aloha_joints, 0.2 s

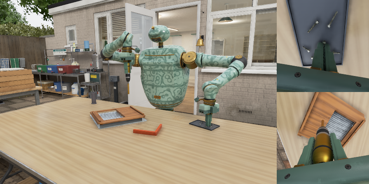R joints 111 16 -75 91 -132 137 106, 476 -39 1079, 0 0 -100, 98 18 0, 31. L joints 43 90 -63 117 95 -74 111, 346 448 775, 0 0 -100, -86 51 0, 2. Torso joints 259. Base. Camera 1456 730 1182, -80 -56 -19, -57 82 -2
[0.751, 1.569, -1.095, 2.044, 1.663, -1.295, 1.933, 0.02, 1.932, 0.278, -1.305, 1.590, -2.300, 2.394, 1.849, 0.28, 0.259, 0.000, 0.000, 0.000]

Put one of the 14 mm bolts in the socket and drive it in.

[0.752, 1.572, -1.093, 2.049, 1.669, -1.298, 1.935, 0.00, 1.935, 0.273, -1.305, 1.591, -2.300, 2.396, 1.853, 0.16, 0.259, 0.000, 0.000, 0.000]
